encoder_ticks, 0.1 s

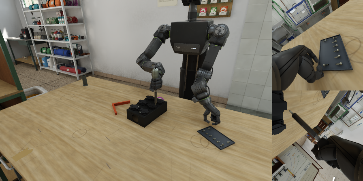R joints 45 17 -61 88 -17 -38 -30, 665 3 224, 96 -25 -9, 24 96 -16, 0, tips 31 55 85, 16 28 62, 5 26 63, -7 23 60, -18 23 59. L joints 19 -10 13 84 -47 -81 80, 538 312 27, 20 -1 -98, -3 -100 1, 4, tips 15 -28 90, 15 -52 91, 6 -37 63, -9 -34 55, -18 -33 50. Torso joints 752. Base. Camera 1338 426 577, -72 -55 -42, -59 81 -5
2564,2241,1351,3048,1859,1613,1705,0,31,55,85,16,28,62,5,26,63,-7,23,60,-18,23,59,2269,1934,2200,2999,1510,1129,2956,4,15,-28,90,15,-52,91,6,-37,63,-9,-34,55,-18,-33,50,752,0,0,2048

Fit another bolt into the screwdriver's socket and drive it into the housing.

2575,2226,1345,3015,1839,1618,1695,0,29,58,84,18,37,45,4,38,47,-8,36,42,-18,33,38,2268,1934,2201,2999,1510,1129,2956,4,15,-28,90,15,-51,91,6,-37,63,-9,-34,55,-18,-33,50,752,0,0,2048
